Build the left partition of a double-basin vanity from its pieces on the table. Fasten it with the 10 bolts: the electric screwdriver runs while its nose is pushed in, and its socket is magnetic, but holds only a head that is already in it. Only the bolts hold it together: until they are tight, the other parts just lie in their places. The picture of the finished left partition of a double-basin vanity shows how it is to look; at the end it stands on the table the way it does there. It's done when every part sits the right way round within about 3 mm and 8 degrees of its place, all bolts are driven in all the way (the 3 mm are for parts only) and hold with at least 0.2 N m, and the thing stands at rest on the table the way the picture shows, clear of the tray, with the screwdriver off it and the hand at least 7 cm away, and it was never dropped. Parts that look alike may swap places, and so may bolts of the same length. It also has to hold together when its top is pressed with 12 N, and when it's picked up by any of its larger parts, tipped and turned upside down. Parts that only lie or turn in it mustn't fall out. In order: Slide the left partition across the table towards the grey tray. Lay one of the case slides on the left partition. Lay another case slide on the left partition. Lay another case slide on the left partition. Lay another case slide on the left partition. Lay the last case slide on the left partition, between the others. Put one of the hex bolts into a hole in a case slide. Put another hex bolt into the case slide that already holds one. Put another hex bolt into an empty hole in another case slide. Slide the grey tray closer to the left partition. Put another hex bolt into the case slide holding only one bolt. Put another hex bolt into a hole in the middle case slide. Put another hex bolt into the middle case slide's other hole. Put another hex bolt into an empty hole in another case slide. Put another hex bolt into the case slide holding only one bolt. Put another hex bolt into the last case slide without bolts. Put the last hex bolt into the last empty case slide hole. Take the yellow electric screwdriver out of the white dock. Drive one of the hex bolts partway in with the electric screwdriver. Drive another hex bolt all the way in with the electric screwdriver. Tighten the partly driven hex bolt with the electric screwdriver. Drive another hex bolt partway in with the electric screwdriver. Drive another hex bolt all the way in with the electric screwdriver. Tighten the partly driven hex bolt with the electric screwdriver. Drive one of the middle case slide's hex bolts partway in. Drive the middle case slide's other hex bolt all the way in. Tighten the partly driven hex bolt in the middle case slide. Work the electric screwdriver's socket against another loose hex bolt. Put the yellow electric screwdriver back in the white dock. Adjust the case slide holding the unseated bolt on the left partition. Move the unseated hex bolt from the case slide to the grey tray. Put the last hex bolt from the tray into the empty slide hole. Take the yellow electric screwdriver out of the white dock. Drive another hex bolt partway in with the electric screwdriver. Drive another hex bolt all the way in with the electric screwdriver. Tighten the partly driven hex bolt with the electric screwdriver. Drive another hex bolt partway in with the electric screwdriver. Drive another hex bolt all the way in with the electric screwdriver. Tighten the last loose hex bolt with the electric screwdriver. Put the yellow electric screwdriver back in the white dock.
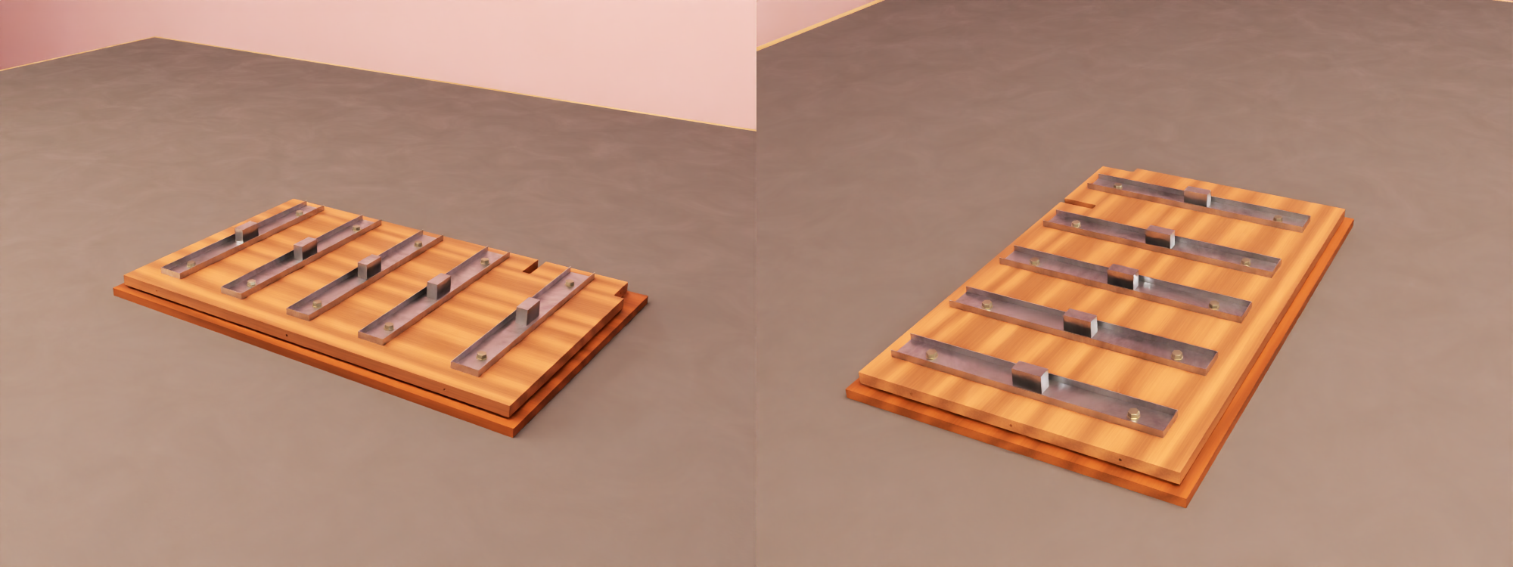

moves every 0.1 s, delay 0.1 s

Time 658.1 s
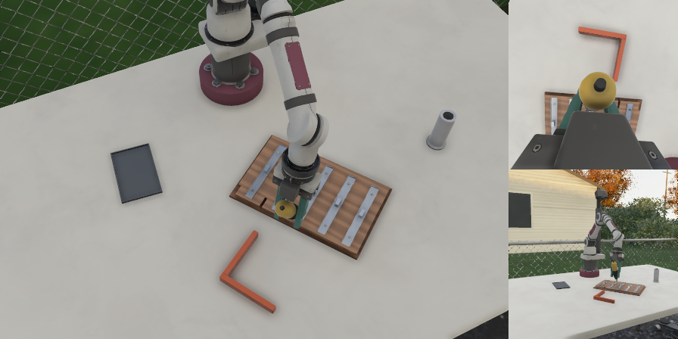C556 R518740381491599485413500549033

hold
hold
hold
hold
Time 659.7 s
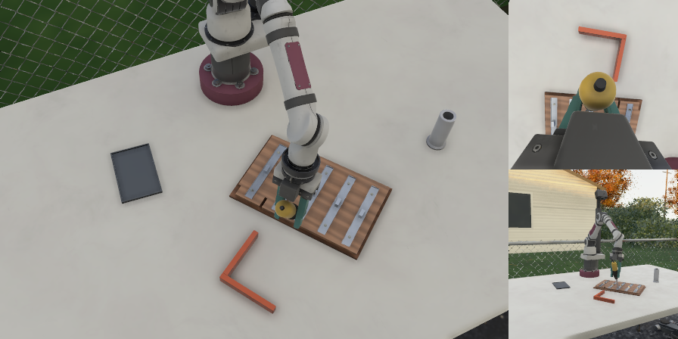C556 R518740381491599485413500549033

hold
hold
R501499501499500500500
R502498503498500501500
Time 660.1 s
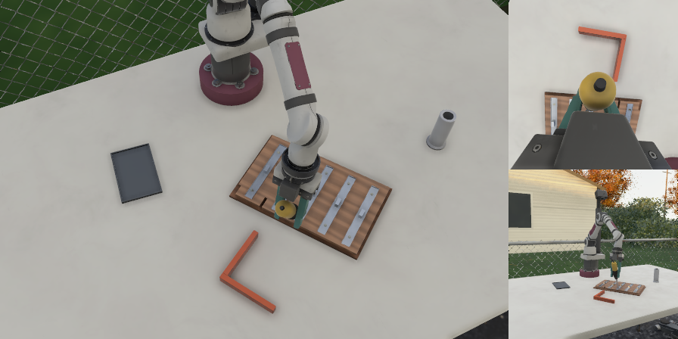C556 R518740381491599485413500549033

R503496505496500503500
R504495507494500503500
R504495508494500504500
R505496508494500504500
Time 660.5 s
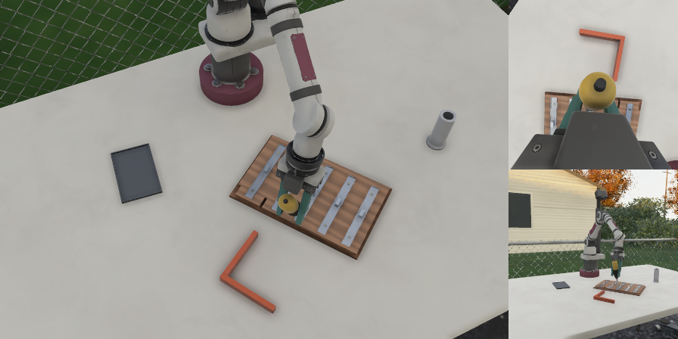C556 R519739383488597477413500549033

R504496508494500504500
R504496508493501504500
R505497509493501504500
R505497509493500504500
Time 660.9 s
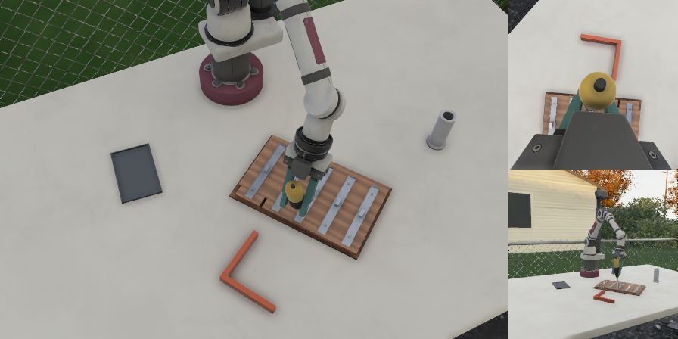C556 R521736387481592466413500549033

R505497508493500504500
R505498508493500504500
R505498508493500504500
R505499508494500504500
